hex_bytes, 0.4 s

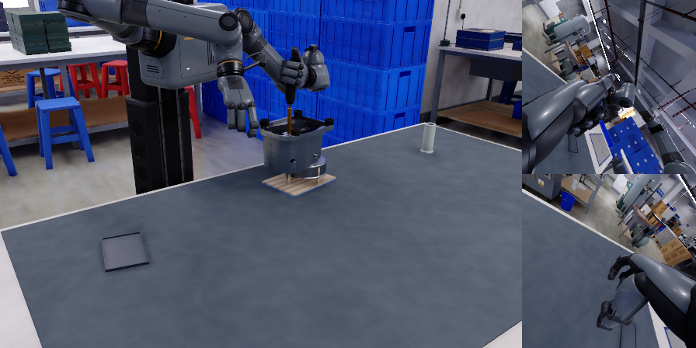R -42 351 1074, 0 100 0, 24 0 -97, 27, tips 17 16 108, 27 76 109, 6 44 75, -13 40 67. L 29 236 1351, -93 -26 -26, -29 6 96, 0, tips 67 -95 79, 24 -33 67, 6 -30 61, -12 -28 54. Base. Camera 613, 0 39 92, 100 0 0

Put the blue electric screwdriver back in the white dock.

800800800800800800B7C80080080080080080080080080080080080093D7E984F800800800FFF800800800800800800800800800800800800800800800
